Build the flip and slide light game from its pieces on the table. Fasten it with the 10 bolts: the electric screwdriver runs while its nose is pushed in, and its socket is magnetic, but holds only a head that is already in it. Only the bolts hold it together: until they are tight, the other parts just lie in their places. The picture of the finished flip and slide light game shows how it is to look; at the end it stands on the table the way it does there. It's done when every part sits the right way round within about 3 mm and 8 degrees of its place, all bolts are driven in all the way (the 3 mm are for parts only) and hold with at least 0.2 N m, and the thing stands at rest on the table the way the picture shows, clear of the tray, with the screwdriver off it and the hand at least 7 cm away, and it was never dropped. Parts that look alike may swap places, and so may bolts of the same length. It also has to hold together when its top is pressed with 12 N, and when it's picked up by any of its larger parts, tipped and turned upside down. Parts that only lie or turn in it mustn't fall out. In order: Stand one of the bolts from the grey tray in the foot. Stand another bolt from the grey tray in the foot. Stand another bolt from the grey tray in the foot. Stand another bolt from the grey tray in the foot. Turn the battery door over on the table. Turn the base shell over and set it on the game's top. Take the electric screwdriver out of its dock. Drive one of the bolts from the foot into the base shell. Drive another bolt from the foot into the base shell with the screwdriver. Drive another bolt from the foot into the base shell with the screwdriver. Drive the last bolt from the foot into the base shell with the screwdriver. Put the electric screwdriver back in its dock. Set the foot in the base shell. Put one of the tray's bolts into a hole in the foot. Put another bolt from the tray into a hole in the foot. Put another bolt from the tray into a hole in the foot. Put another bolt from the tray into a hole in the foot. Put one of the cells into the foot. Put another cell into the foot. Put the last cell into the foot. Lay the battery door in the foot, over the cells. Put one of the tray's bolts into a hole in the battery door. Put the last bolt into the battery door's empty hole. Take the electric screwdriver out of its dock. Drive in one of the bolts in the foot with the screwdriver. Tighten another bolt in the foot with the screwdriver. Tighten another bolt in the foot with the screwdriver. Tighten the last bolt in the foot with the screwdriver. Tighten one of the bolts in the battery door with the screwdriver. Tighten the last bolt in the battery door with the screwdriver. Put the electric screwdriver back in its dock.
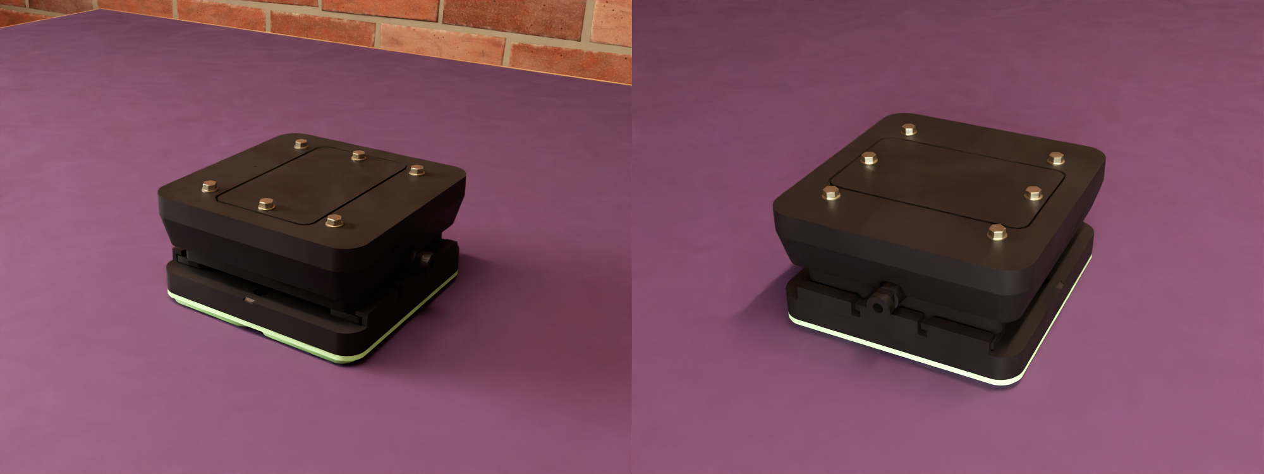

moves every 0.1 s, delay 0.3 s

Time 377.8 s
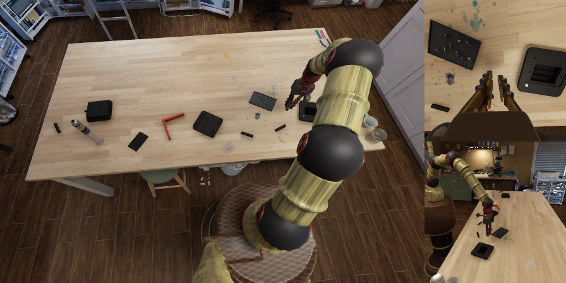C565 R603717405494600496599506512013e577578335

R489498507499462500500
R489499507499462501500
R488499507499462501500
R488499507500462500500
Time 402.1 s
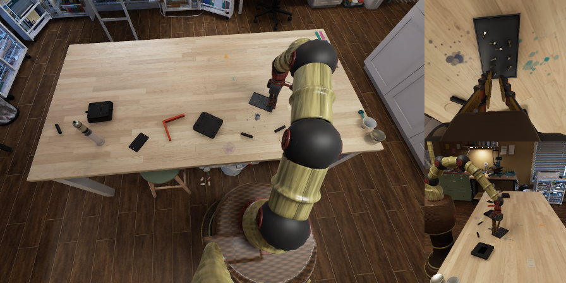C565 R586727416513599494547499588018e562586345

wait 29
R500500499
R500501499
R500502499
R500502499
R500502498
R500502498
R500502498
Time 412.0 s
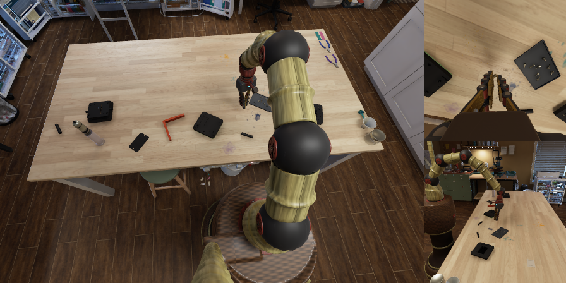C565 R537719409507599488592499539008e538578341

R448498493500522501500
R448498493500521501500
R447498493500522501500
R446498493500522501500
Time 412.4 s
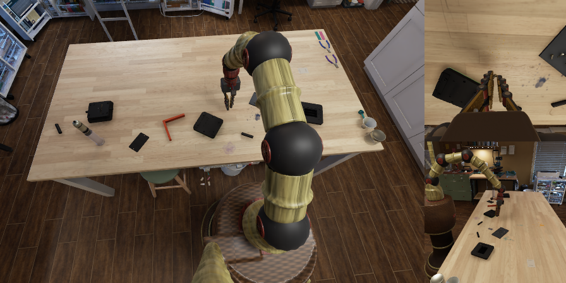C565 R516719407503599486600498509008e528578340

R447498493500522501500
R448499494500521501500
R449500494500521501500
R448500493500521501500
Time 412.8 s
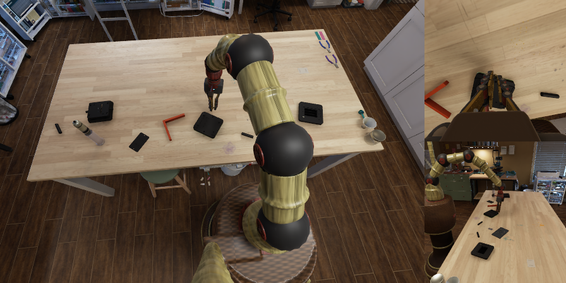C565 R493719404499599486598498478008e518579339

R448499493501522501500
R447498494501522502500
R450500494500520502500
R456503494500518501500
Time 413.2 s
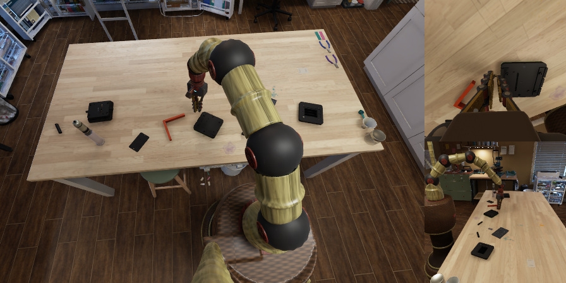C565 R472720402495599488587498450008e507581337

R468505495500514501500
R483504497
R495502499501502501500
R499501500
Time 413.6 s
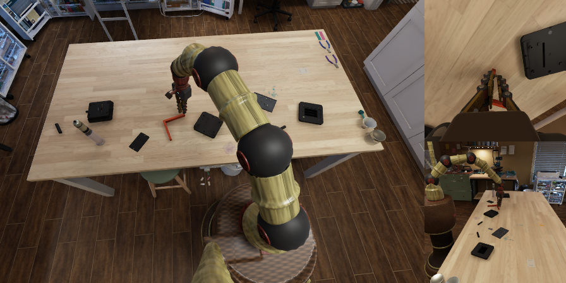C565 R454721400492599489571498430008e499585335

R500501499
R500502499
hold
hold
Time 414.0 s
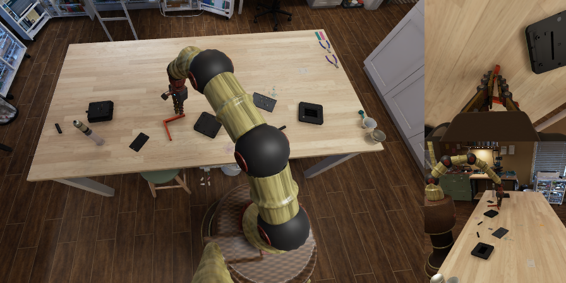C565 R452723400491599490570499428008e498585335

hold
hold
R501498499500501500500
hold
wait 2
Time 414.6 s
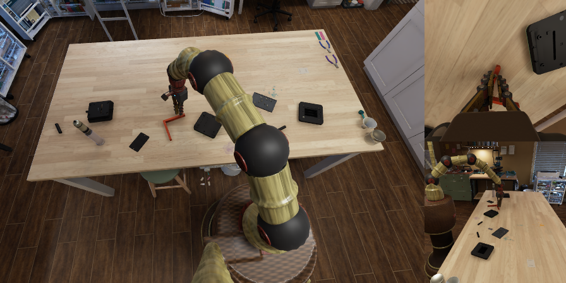C565 R451724400491599490570499428008e498586336

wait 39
R501499498500497500500
R501499498500494500500
R501500497500490500500
R502500497500487500500
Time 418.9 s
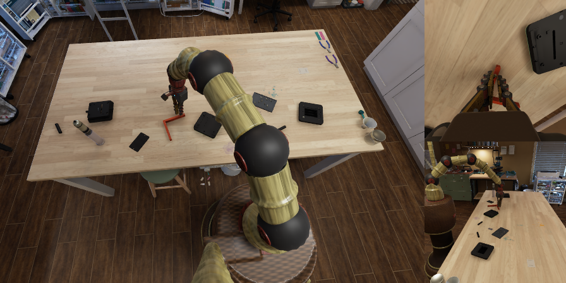C565 R451724400491599490570499429008e498586336

R502500497500488500500
R501499499500492500500
R501498499500496500500
hold
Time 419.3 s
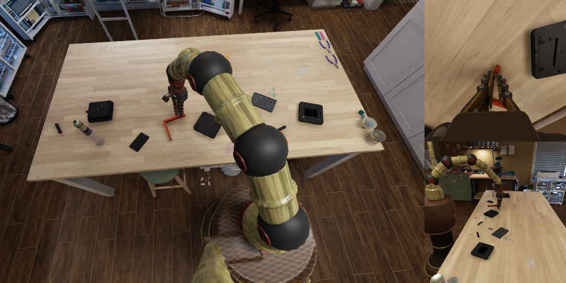C565 R452724399493599489579499439008e497587336

hold
hold
hold
hold
hold
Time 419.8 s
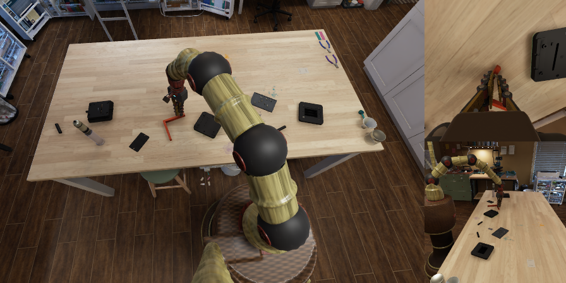C565 R452725399494599488582499443008e497588336

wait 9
R501499499
R501500499
R501502499
R501502499
R501502499
hold
R501500499
